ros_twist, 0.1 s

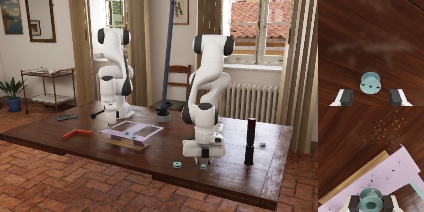R 525 -81 115, 0 -1 -100, -69 -72 0, 28. L 574 510 34, 0 0 -100, -45 89 0, 44. Camera 1797 916 669, -85 -45 -27, -46 89 -1

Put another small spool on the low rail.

right_twist: {linear: {x: -0.002, y: 0.011, z: -0.016}, angular: {x: 0.00, y: 0.00, z: 0.00}}
right_gripper: {position: 0.023}
left_twist: {linear: {x: 0.000, y: 0.000, z: 0.000}, angular: {x: 0.00, y: 0.00, z: 0.00}}
left_gripper: {position: 0.044}
